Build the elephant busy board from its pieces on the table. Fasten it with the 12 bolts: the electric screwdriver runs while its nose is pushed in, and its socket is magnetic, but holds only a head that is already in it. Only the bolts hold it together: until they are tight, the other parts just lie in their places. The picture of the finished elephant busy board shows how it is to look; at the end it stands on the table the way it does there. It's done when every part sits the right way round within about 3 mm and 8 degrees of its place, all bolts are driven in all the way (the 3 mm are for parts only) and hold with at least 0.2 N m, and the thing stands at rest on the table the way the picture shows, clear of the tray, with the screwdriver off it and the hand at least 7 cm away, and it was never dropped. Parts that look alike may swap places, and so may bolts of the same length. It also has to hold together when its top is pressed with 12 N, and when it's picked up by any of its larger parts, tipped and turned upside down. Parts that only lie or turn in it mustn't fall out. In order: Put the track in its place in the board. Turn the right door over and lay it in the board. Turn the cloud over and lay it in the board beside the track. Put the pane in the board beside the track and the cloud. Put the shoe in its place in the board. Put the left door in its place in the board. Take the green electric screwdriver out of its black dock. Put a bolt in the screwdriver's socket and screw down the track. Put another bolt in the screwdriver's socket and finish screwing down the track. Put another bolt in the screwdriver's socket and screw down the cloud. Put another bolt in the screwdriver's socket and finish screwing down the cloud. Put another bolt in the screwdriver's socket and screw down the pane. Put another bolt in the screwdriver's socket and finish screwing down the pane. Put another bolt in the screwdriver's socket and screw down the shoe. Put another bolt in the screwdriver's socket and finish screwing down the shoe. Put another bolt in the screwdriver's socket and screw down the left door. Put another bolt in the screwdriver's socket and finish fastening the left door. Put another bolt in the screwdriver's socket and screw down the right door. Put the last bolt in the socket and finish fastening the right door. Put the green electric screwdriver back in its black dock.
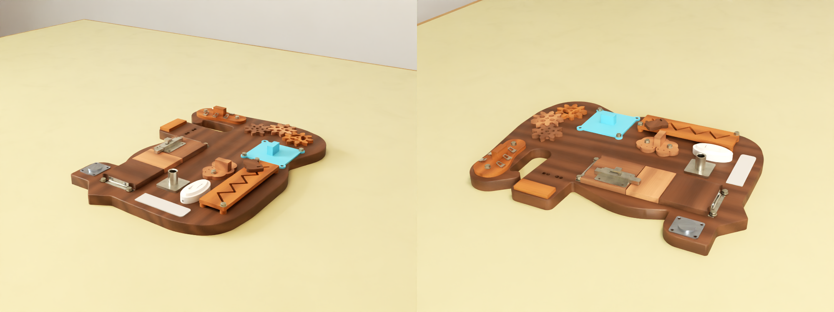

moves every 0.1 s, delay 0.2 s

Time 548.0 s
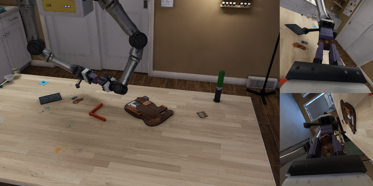C533 R426716632580500440516597521033e324667659 L429716630420500560557474578019e496647635

L498501502
hold
L500500500
L501500500500500500481
hold
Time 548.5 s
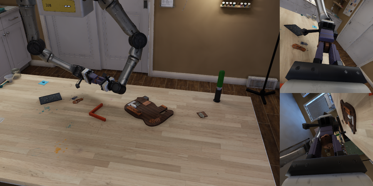C533 R426716631580500440516597521033e324667659 L428717631420500560557474578019e496648636

hold
hold
hold
hold
hold
hold
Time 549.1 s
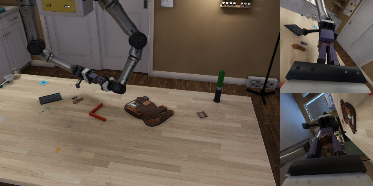C533 R427716632580499440516597521033e325667659 L428717631420500560557474578007e496648635

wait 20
R500500499500501500514
R500500499500501500511
hold
hold
hold
R500500501
hold
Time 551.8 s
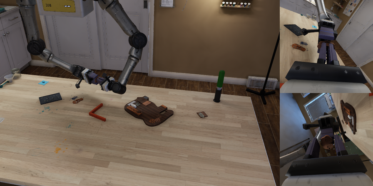C533 R426716631580499440516597520044e325667659 L428717631420500560557474577007e496648636

R497500503 L501500497
R493500505 L504500495500500499500
R487499508501500501500 L511502491500500496500
R481498510 L518504488500500492500
R471498509503500503500 L526508485499499485500
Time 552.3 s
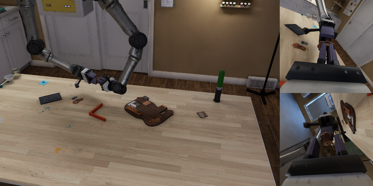C533 R424716633580500440516596521044e321667660 L430717629420502560557472577007e496647635

R463497507505500506500 L531511484499497478500e522480490
R455495504507500510500 L536515482499495471500
R451492502509500512500 L540518480499494467500
R450492498510500513500 L542519480498492466500
R452492497511500514500 L542518481497491467500
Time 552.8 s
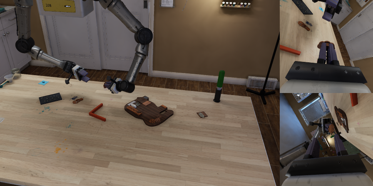C533 R403714636578518440502595531044e297664667 L447723621425537555535453581007e507637630

R454492496510500513500 L541516483496489469500
R455492496509500512500e465479524 L536514484496489472500
R455492494509500512500 L536514483495488473500
R453490494510500513500 L541514481494485472500
R449490492511500515500 L545515481492483471500e510482492
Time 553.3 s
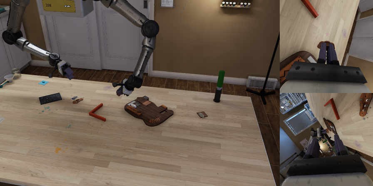C533 R379709634571546446481585548044e275653678 L468732611447576538491450586007e515626627

R447491494511500515500 L546515481491482471500
R446492496511500515500 L544515481489481473500
R446492498512500515500 L542515481488481475500
R446491497512500515500 L537515482489483478500
R445491496512500515500e470459479 L528515485491486483500
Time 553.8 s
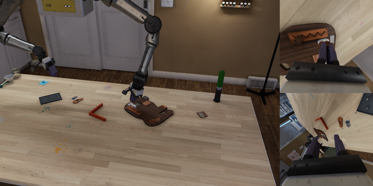C533 R351704631555573458460566563044e253635663 L492740601483598511445481581007e518620624

R445491496512500515500 L520515490493490489500
R446490496511500515500 L512513495496495494500
R447490497511500515500 L506509498499498497500
R446490497512500515500 L502505500
R445489495512500516500
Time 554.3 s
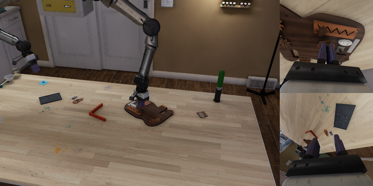C533 R323698629533591475446539574044e240614656 L501746596500600499431500573007e516625626

R445489493512500516500
R448489493511500515500
R454490494510500513500
R463492497508500510500
R473495498505500507500
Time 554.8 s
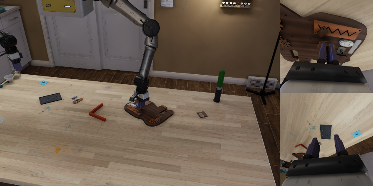C533 R296692626507600495439509579044e234597658 L501747597500600500431500573007e515626626

R484498500503500505500e499493499
R493499500
hold
hold
hold
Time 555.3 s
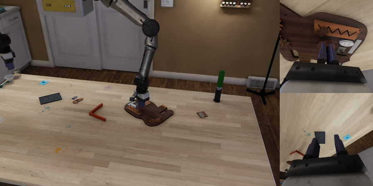C533 R288691626500600500439500579044e233594658 L501747597500600500431500573007e515626626

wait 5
L500501500
L499506500
L498510500499499500500
L498510501
L500508501
L501506500
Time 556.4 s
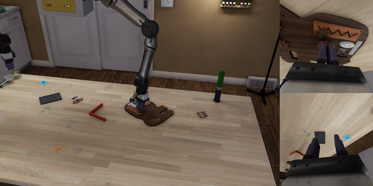C533 R288691626500600500439500579044e233594658 L501750597500600499431501572007e513628627

L500504500
L500503500
L501503500
L500503500
L500503500
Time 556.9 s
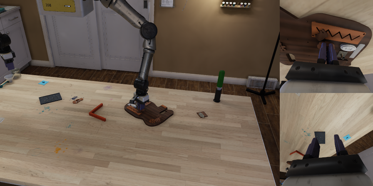C533 R288691626500600500439500579044e233594658 L501752597500600499431501572007e512630626

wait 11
L500502500500500500516
hold
hold
hold
L499501500
hold
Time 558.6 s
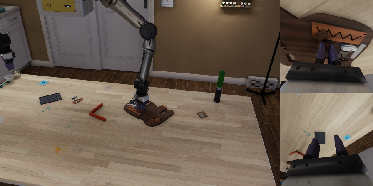C533 R288691626500600500439500579044e233594658 L501753597500600499431501572022e511631626

L500499500
L500496500
L500492499
L500488499
L500485500500500500540
L500485500500500500540
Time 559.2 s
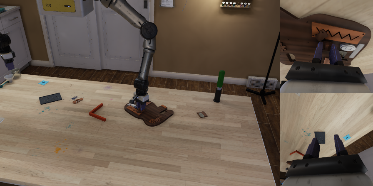C533 R288691626500600500439500579044e233594658 L501750596500600499430501572023e513628627

L501487499500500500540
L501492500500500500540
L500497501500500500532
hold
hold
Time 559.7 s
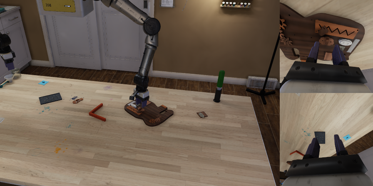C533 R288691626500600500439500579044e233594658 L501744596500600499431501572049e517623627

hold
hold
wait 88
R500502501500501500524
R502505505500503500500
R504509511500505500500
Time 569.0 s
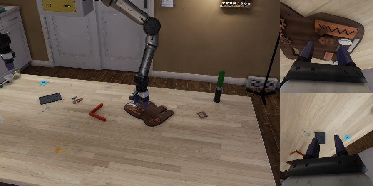C533 R288691626500600500439500580044e233594658 L501744596500600499431501572068e517623627

R506515519500509500500
R507520527500512500500
R509524534500515500500
R511526538500516500500
R513528539500517500500
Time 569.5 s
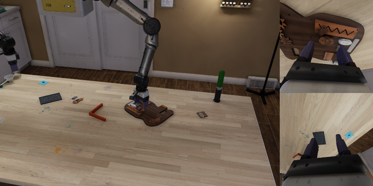C533 R291700637500600500455500589062e234600661 L501744596500600499431501572068e517623627

R513528538500517500500
R514528538500517500500
R513528538500518500500
R511529540500518500500e511525510
R510529540500517500500
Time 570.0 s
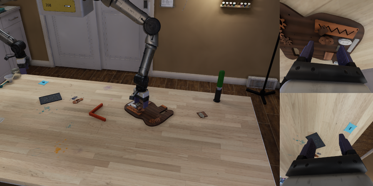C533 R298715658500600500485500599068e239613665 L501744596500600499431501572068e517623627

R511528539500517500500
R513528538500517500500
R513529538500517500500
R513529537500517500500
R511529534501516500500
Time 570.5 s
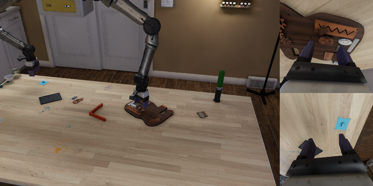C533 R304730678500600499516501599068e247626674 L501744596500600499431501572068e517623627

R509528529501513500500
R507526521500510500500e517518509
R505521513500507500500
R502515506
R500509502
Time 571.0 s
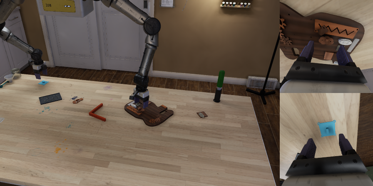C533 R308744692500600500537500593068e256636680 L501744597500600499431501572068e517623627

R500504500
hold
hold
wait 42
R500502500500500500460
R499505500500500500460
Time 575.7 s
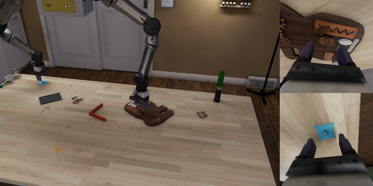C533 R308747692500600500538500593068e257638680 L501744596500600499431501572068e517623627

R499509500500500499460
R499513499
R500516499501500499460
R501515500501500499462
R500512500
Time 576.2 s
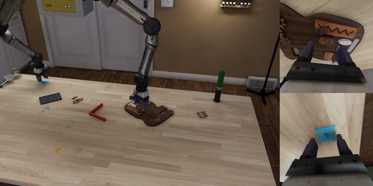C533 R308752692501600501538499593048e260641680 L501744596500600499431501572068e517623627

R500507500
R500504500
hold
hold
R500500500500500500481
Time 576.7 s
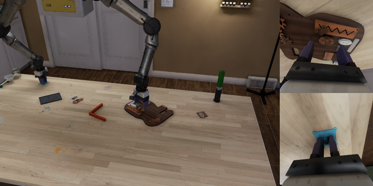C533 R308756692501600501538499593019e262643680 L501744596500600499431501572068e517623627

hold
hold
hold
hold
hold
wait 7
